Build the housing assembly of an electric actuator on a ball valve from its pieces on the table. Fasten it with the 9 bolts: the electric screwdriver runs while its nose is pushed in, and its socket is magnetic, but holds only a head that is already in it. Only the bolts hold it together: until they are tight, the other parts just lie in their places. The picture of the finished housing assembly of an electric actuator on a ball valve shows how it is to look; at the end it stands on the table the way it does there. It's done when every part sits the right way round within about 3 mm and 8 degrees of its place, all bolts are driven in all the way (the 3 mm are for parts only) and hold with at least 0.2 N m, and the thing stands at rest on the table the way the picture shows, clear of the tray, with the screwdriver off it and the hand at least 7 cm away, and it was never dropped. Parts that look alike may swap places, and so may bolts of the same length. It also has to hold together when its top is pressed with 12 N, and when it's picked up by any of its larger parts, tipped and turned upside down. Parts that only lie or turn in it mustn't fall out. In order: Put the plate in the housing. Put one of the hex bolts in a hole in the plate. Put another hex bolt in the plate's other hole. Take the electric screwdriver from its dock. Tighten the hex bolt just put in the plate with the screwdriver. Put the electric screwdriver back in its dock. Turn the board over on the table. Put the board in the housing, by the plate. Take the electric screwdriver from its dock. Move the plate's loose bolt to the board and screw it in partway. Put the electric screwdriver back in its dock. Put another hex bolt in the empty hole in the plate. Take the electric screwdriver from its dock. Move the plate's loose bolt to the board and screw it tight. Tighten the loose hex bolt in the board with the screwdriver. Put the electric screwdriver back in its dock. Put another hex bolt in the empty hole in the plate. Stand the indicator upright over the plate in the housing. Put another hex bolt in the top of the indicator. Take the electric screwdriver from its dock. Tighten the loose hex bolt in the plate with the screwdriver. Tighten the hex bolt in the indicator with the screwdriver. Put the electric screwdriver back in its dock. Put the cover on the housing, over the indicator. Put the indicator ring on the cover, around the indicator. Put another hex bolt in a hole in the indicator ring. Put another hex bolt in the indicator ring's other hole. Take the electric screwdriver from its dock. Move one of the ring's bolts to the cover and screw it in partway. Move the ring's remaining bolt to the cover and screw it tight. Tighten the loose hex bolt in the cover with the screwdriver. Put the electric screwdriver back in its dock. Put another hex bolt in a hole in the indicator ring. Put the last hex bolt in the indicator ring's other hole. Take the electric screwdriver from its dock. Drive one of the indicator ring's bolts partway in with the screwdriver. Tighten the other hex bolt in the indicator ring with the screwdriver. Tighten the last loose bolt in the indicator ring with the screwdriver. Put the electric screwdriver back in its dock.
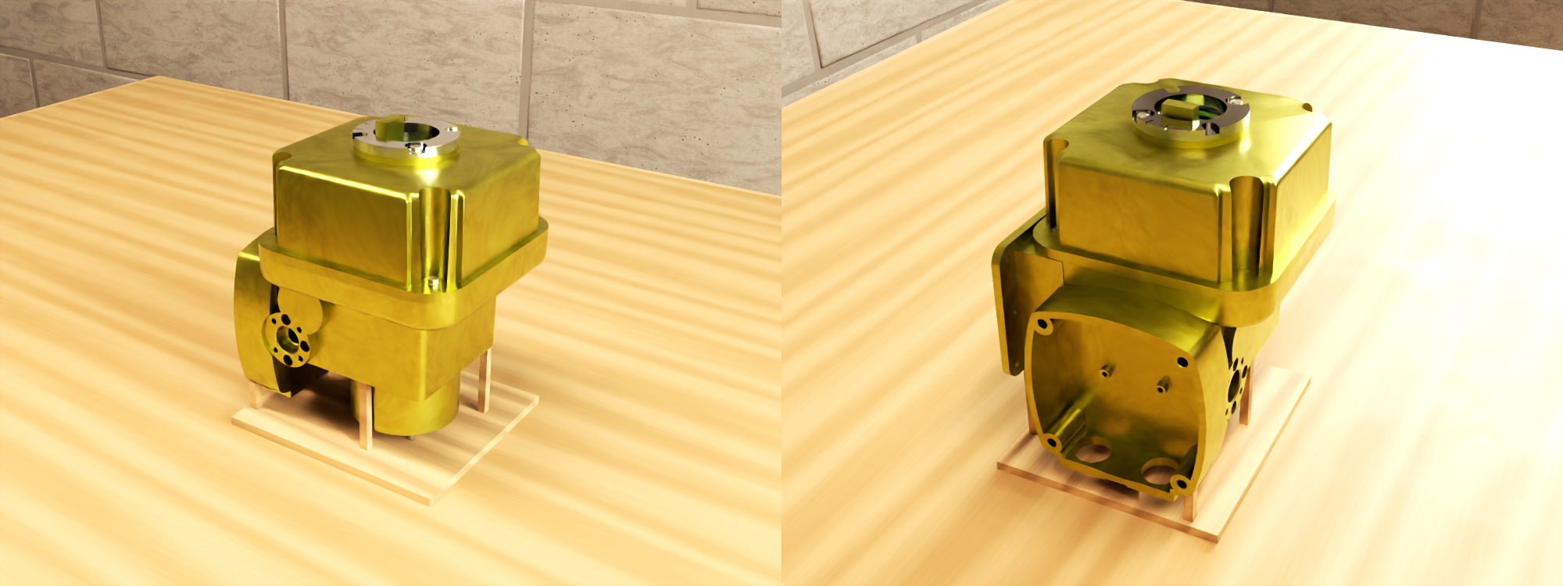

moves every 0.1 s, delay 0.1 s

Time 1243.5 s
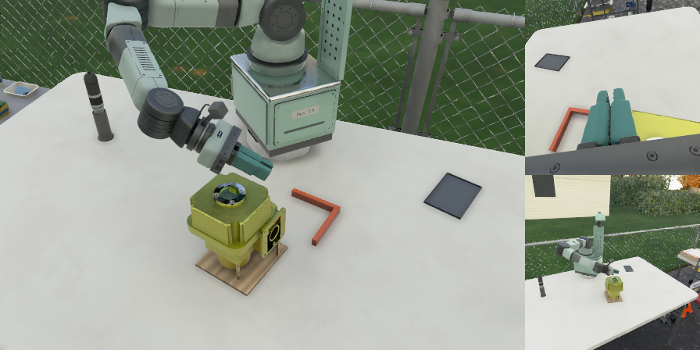C540 R499642423587544477474500403006e423592509

R479499489499507496500
R489506493499504497500e497515504
R496508497
hold
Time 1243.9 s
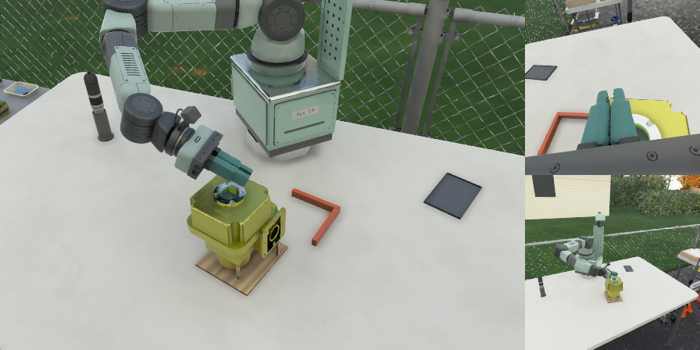C540 R491643419587538468466500406006e420597513

hold
hold
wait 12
R500501500
R500502500
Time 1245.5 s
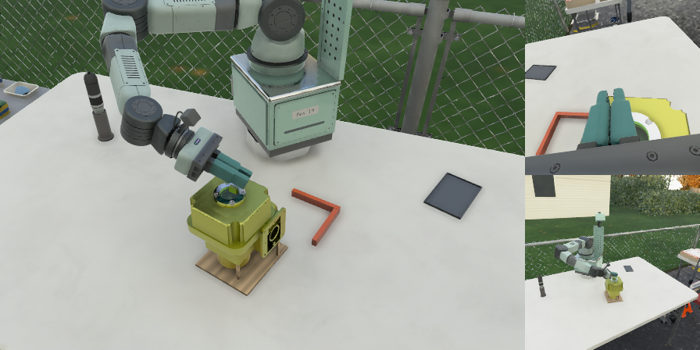C540 R491643419587538468466500406006e420598513

R499504500
R499505500
R500504500
R500503500
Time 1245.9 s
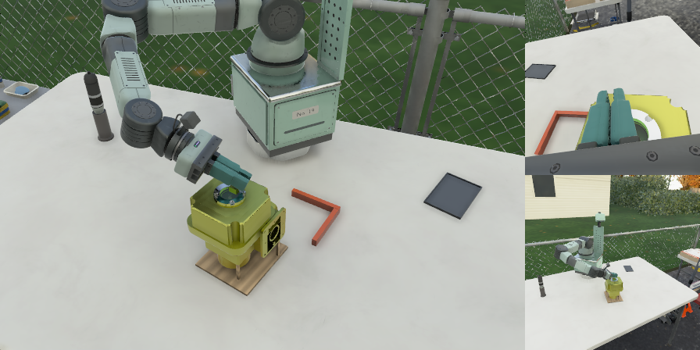C540 R491645419587538468466500406006e420599513

hold
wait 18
R500501500
R499502500
R499503500
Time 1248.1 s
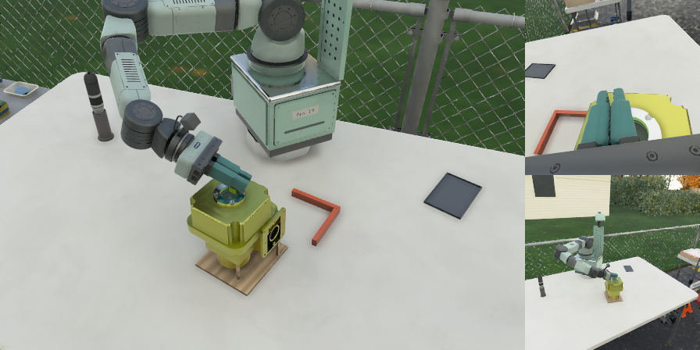C540 R491645419587538468466500406006e420600513

hold
R500502500
hold
hold
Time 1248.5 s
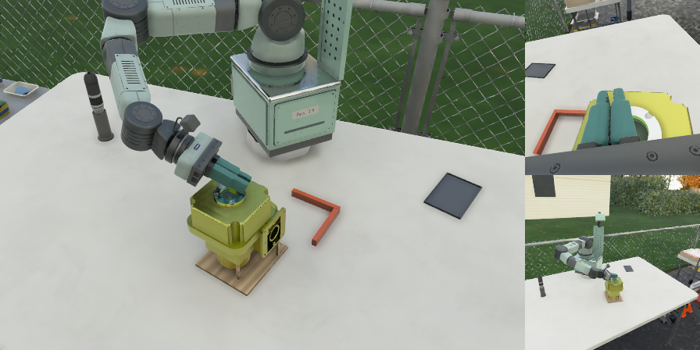C540 R491646419587538468466500406006e420600513

R501500500
R501501500
hold
hold
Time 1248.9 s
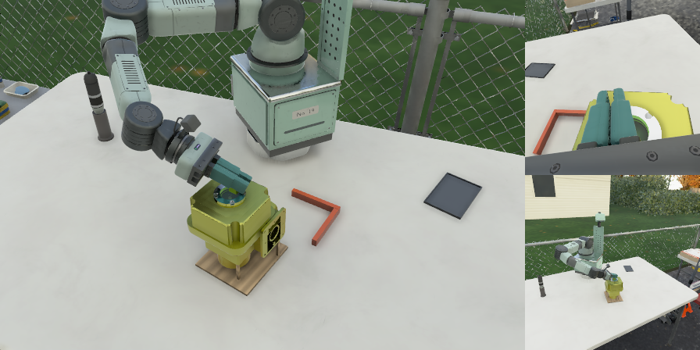C540 R491646419587538468466500406006e420600513

hold
R500501500500500499500
R500501500499500498500
R499501500499500498500
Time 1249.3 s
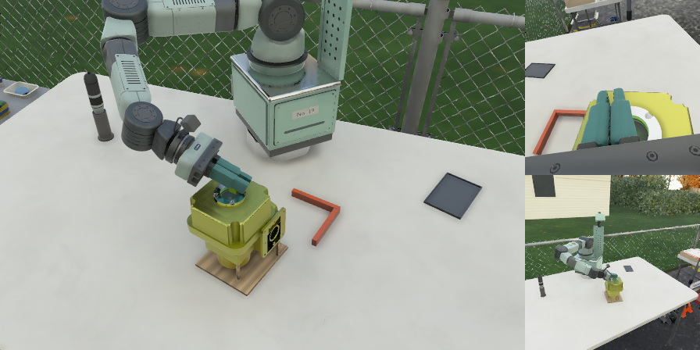C540 R491646419587538468466500406006e420601513

hold
R500500500500500499500
hold
hold
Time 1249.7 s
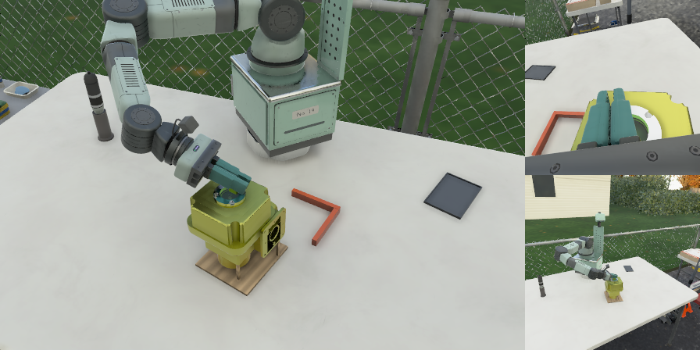C540 R491647419588535468466500406006e420603513

hold
Re512449483
hold
hold
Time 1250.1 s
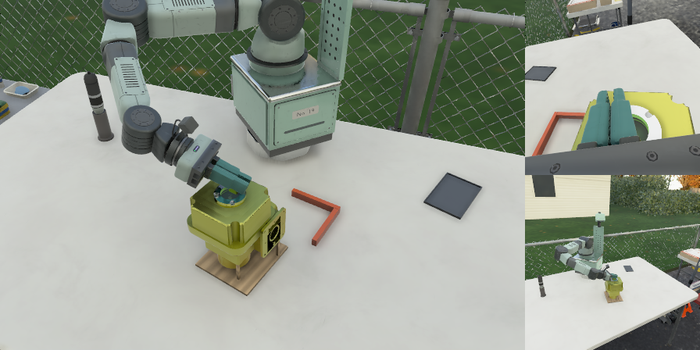C540 R491647419588535469466501406006e421597511

hold
R500500500
hold
hold
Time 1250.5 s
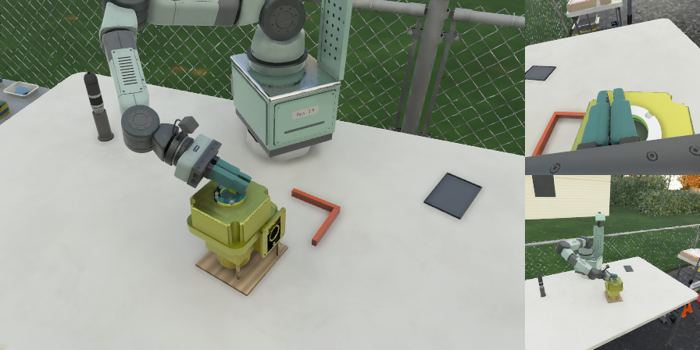C540 R491647419588535468466500406006e423590509

hold
hold
hold
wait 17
R500499500
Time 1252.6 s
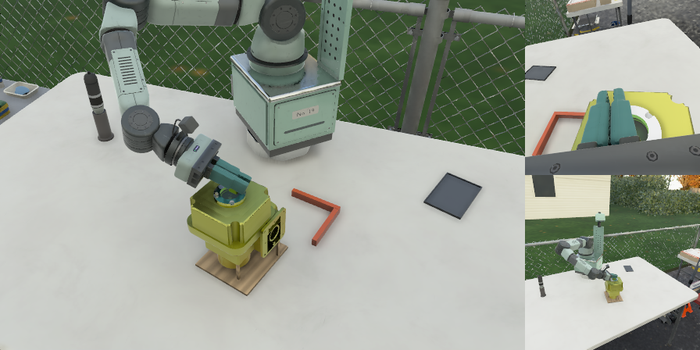C540 R491647419588535468466500406006e423590509

hold
R500499499
hold
R500500499500500500514
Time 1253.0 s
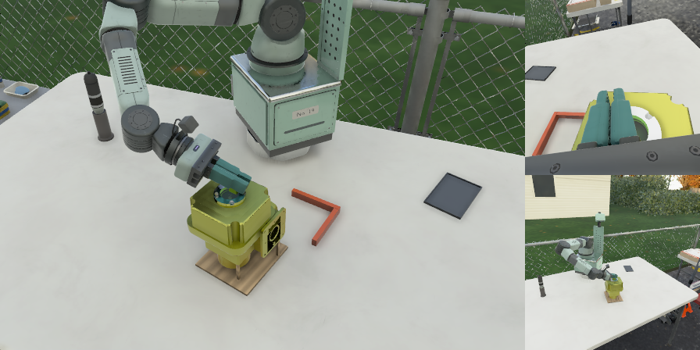C540 R491646419588535468466500406006e423590509

R500500500500500500504
hold
hold
hold
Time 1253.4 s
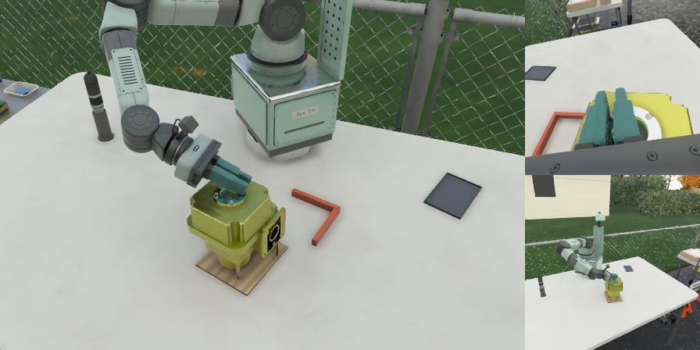C540 R491646419588535468466500406010e423590509

hold
hold
hold
hold
